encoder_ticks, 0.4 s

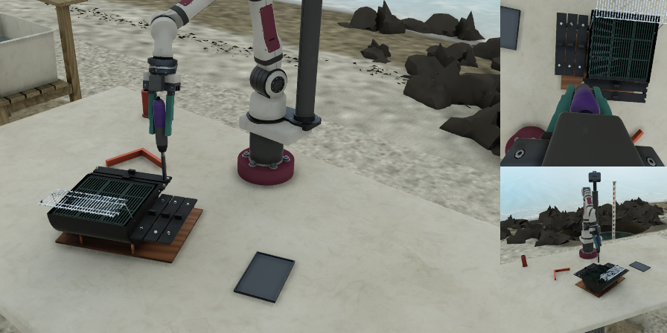R joints 15 4 114 -4 60 -63, 359 -51 250, 23 12 -97, 42 -91 -1, 29. Camera 1178 902 839, -68 -55 -49, -64 77 1
2214,2093,3341,2005,2736,1335,29

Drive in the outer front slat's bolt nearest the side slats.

2215,2101,3354,2017,2712,1336,0
